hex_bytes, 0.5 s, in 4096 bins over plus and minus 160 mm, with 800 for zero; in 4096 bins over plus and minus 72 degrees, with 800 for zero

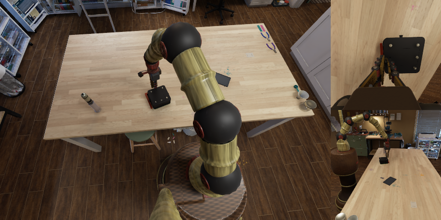R -71 879 586, 0 100 -1, 40 -1 -92, 8. Base. Camera 979, 0 91 42, 100 0 0

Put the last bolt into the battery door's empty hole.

80B7E1846800800800F3C800800800
